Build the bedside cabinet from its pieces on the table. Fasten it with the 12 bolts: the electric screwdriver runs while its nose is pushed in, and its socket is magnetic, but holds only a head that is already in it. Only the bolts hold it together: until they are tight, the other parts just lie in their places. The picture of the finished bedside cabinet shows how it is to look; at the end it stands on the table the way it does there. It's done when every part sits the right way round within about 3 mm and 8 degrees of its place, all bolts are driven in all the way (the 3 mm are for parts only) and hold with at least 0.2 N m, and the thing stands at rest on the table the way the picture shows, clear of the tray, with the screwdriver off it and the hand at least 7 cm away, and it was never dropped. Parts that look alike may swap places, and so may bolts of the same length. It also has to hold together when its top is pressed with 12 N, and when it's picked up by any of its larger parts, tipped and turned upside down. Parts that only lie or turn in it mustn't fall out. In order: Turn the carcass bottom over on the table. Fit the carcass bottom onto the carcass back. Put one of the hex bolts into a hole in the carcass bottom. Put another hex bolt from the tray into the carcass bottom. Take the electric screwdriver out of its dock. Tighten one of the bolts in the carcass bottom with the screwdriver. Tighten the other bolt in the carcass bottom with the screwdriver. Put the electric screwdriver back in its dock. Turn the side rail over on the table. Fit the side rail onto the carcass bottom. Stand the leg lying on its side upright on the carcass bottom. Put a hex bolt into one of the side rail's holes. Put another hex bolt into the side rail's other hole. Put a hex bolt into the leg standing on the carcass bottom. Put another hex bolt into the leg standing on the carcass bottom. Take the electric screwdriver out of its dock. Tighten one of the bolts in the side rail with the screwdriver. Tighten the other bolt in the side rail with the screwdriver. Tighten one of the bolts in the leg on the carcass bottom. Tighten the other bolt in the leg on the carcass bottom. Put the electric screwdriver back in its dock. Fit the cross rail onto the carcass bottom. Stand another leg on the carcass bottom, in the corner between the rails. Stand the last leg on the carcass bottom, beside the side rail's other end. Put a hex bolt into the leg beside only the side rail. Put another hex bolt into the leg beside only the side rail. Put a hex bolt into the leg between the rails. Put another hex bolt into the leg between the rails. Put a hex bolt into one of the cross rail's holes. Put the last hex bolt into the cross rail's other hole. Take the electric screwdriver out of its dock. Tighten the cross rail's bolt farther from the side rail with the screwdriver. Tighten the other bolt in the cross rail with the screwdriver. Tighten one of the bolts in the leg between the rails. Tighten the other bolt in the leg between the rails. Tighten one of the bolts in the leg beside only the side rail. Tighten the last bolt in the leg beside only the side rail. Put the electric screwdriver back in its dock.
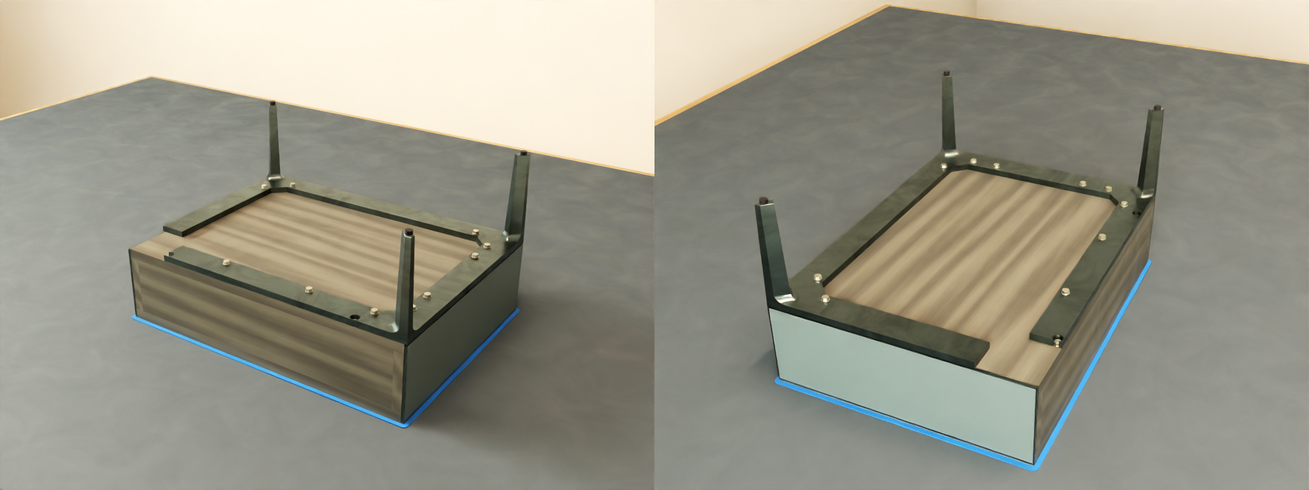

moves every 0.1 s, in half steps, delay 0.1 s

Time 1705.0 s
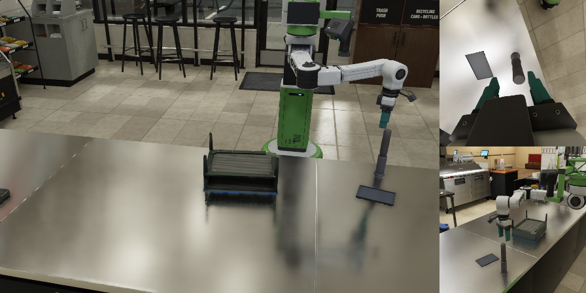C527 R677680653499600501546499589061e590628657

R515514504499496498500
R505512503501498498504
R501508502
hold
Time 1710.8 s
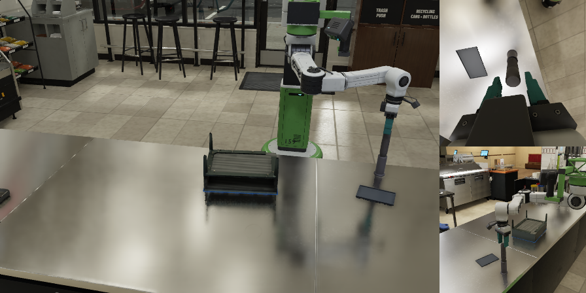C527 R681690654499600501544499590047e595633657

R498560499e497530503
R498550501
R500538500
R500526500
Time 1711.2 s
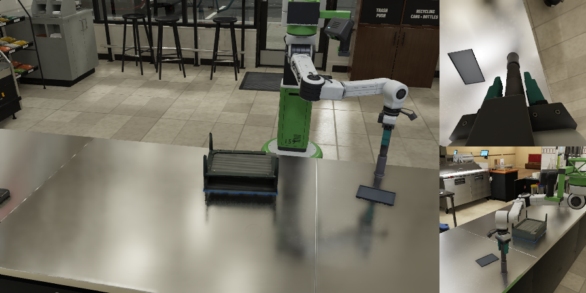C527 R680703654499600501544499590047e595640657

R499516502
R499508502
hold
hold
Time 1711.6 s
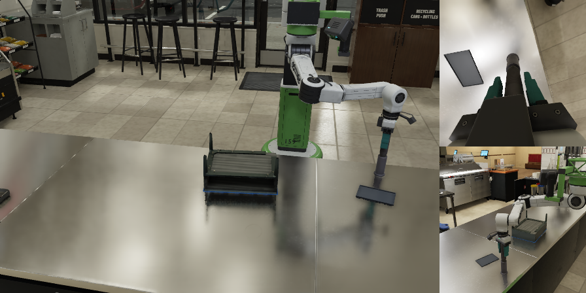C527 R680706654499600501544499590047e595643658

R500500500500500500460
R500500500500500500460
R500498500500500500460
hold
R500498500498500499460
R500500500498500499490
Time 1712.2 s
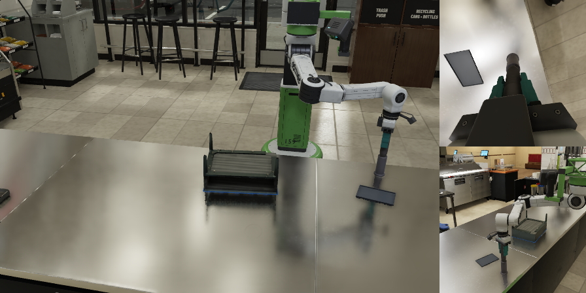C527 R680706654500600501544499590033e595642658

R501500498500500500490
R501500498500500500490
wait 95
R500498500
R500482500
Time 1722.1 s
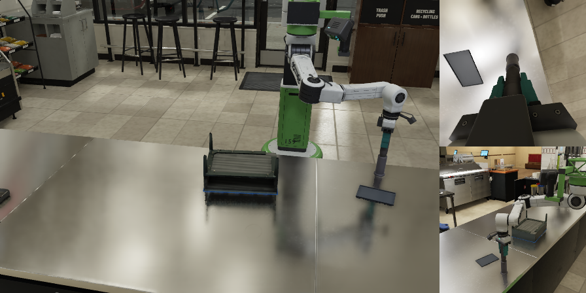C527 R680706654500600501544499590033e595643658

R500462500
R500438500
R498424499e500452494
R497422497500502500500
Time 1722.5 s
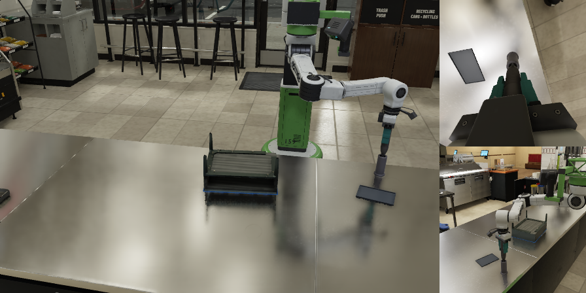C527 R680699654500600500544500590033e595639657

R495426497
R491434495500504500500
R484444491500506500500
R471454486500510500500
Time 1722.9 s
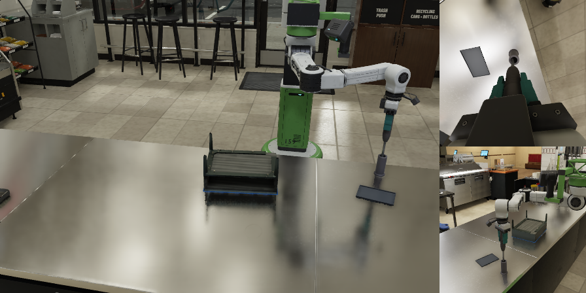C527 R679683653500600500545500589033e593630657

R458460480500514500500e462474504
R441472472500520500500
R425482463500524500500
R414492458500528500500
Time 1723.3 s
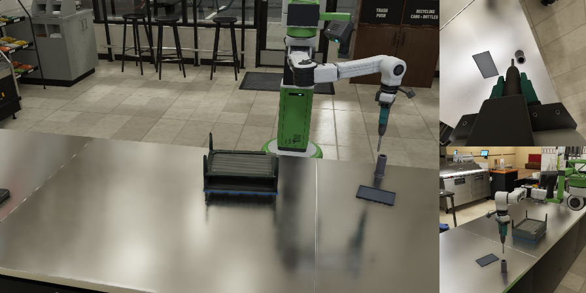C527 R670675649500600500555500584033e585625658

R410500459500530500500e423498519
R408502459500532500500
R406502458500532500500
R404502464501532502500
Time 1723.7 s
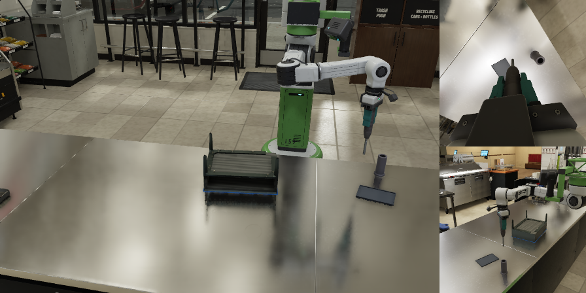C527 R651674639501600500572500569033e568625661

R404496472499532502500e429496533
R402496480500532500500
R399498483500534500500
R397498491500534500500e427500547
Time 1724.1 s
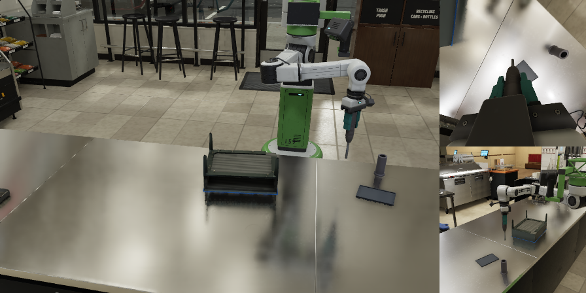C527 R630675633500600501587500550033e552626669

R397498499500534500500
R398500504500536500500
R400502508499536502500e437502558
R401496513499536502500
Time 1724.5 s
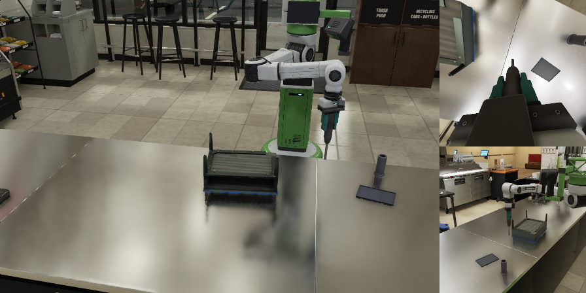C527 R607675632501600501597499525033e536628680

R402492519500534500500e441496567
R403498528500534500500
R405500537500534500500e444500576
R409504546500534500500
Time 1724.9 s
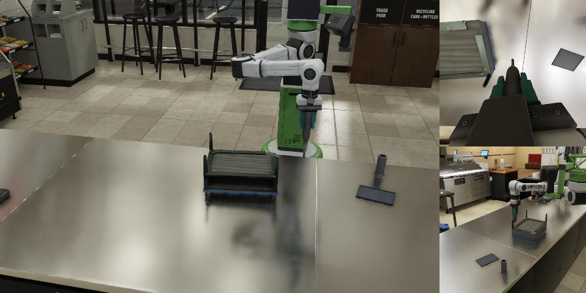C527 R585675635501600500600499499033e523627694

R410496550500534500500
R410492557500532500500e455498591
R411496563502532501500
R414498566501530502500
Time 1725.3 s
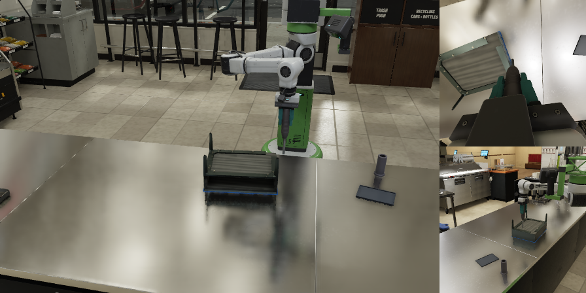C527 R565675646501600499596499474033e512629714

R418502565499530502500e473502600
R423504562500528500500
R428498559500526500500
R444496547500520500500e491498570
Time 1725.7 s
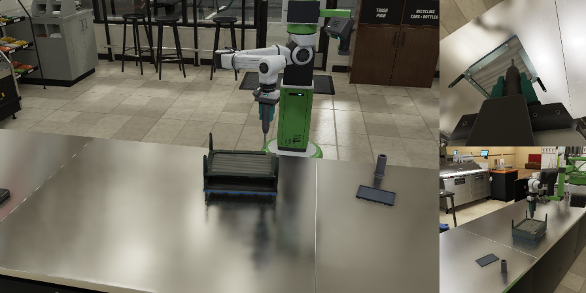C527 R547676660500600499588499453033e506630735

R462494535500514500500e497478551
R476496520502510501500e497468532
R485494510500506500500e499470518
R493500504
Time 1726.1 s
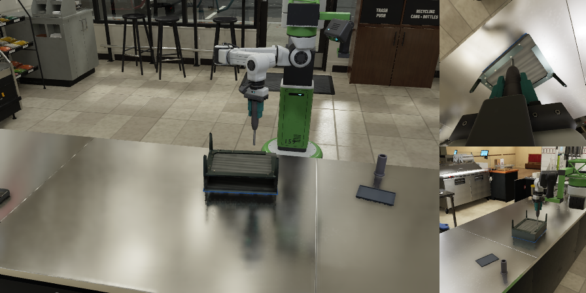C527 R538676668500600500582500442033e505627747

R499500502
hold
hold
hold
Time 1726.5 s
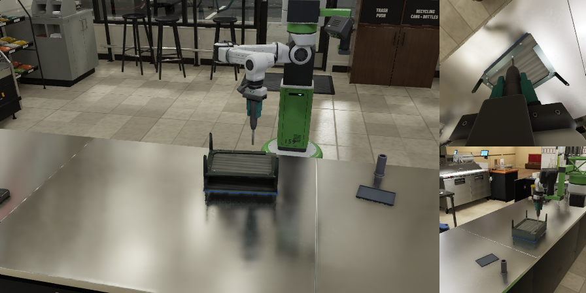C527 R537676669500600499581499441033e505625749

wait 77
R500500500
R502510501
R502522501
R501526502
R501524502
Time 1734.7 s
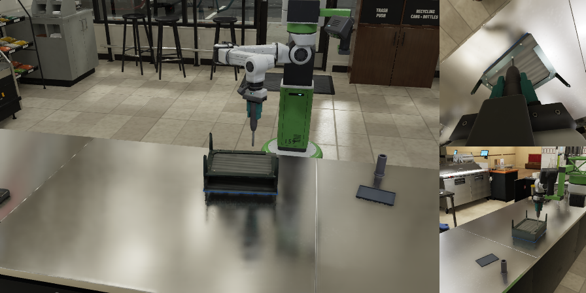C527 R537678669500600499581499442033e505627749

R501516502
R500508500
hold
R500500500
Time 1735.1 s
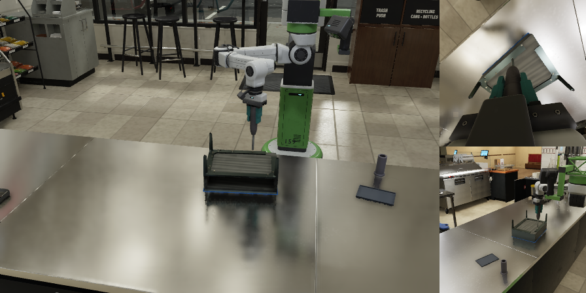C527 R537683669500600499581499442033e505630749

R500498500
hold
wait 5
R502500501
R502502501
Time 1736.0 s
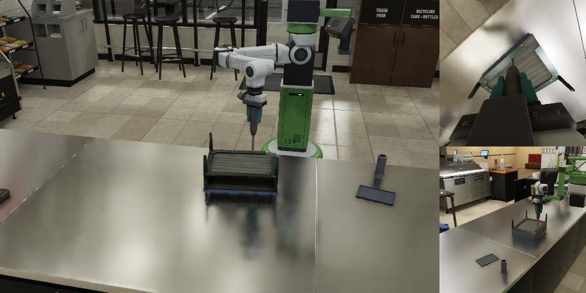C527 R537683669500600499581499441033e505630749

R502502501
R502502501
R502504501
R502504501
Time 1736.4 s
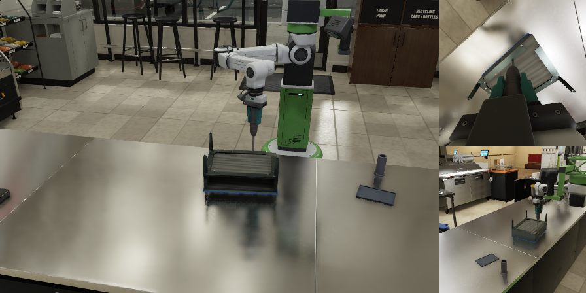C527 R538684669500600499581499441033e505631749

R501504502
R499506502
R499508502
R502508501
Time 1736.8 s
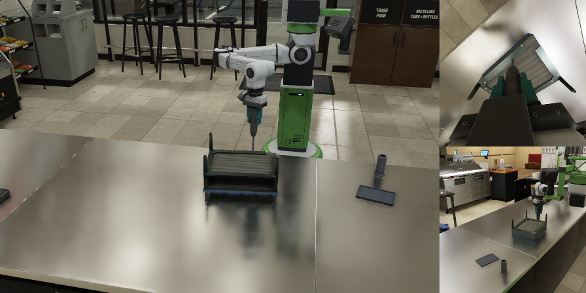C527 R537684669500600499581500442033e505631749

R502510501
R500512500
R500514500
R502516499
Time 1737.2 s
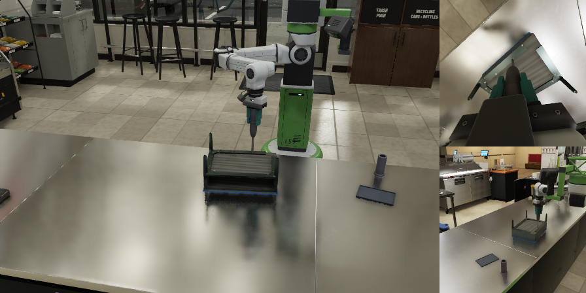C527 R537685669499600500581500441033e505632749

hold
hold
R502516501
hold
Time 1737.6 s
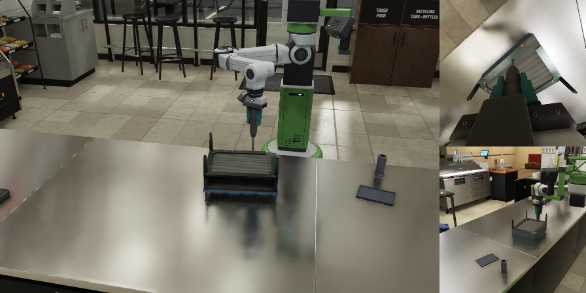C527 R537685669500600500581500442033e505632749

R501516502
hold
hold
hold
